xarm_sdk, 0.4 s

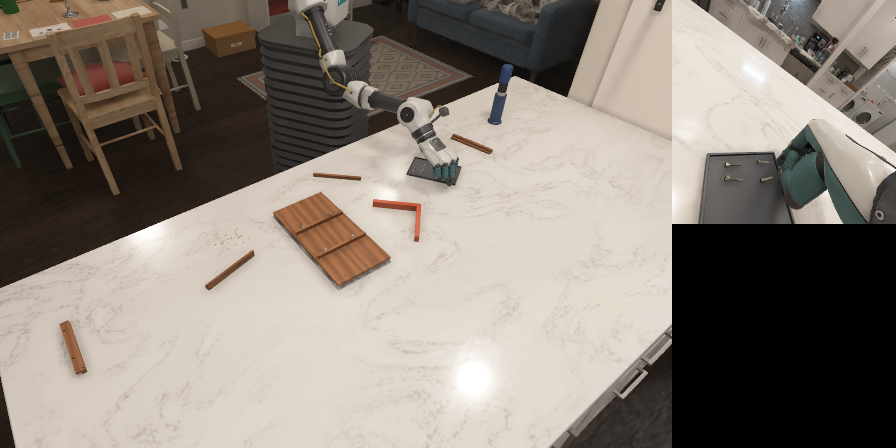R 644 -510 12, 24 -7 -97, 82 -52 24, 0, tips 21 44 81, 17 50 125, 7 43 74, -10 40 66, -22 39 59. Base. Camera 803 -1634 832, -31 67 -67, 91 41 -1
arm.set_servo_cartesian([643.5, -509.9, 11.8, 165.8, -3.8, 58.3])
arm.set_gripper_position(0)
arm.move_thumb(21.3, 43.6, 80.7)
arm.move_index(16.8, 49.9, 125.2)
arm.move_middle(6.6, 43.1, 74.4)
arm.move_ring(-9.7, 40.2, 66.1)
arm.move_little(-22.0, 39.1, 59.2)
base.move(0.0, 0.0, 0.0)

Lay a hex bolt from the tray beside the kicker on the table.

arm.set_servo_cartesian([647.1, -462.2, 9.2, 166.0, -4.0, 58.4])
arm.move_thumb(21.3, 43.7, 80.5)
arm.move_index(17.1, 47.9, 124.7)
arm.move_middle(6.6, 43.1, 74.5)
arm.move_ring(-9.8, 40.3, 66.1)
arm.move_little(-21.4, 39.7, 58.7)
base.move(0.0, -0.1, 0.0)
